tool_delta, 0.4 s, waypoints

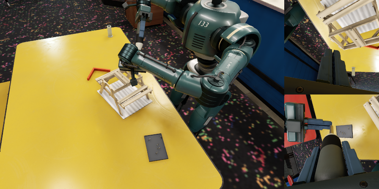R -9 428 821, -11 71 -70, -24 66 71, 36. L -29 539 695, 8 81 57, -99 0 15, 2. Base. Camera 885, 0 70 71, 100 0 0

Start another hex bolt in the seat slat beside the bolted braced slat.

R500499500500500462464 L494499499500500500498 B500500500
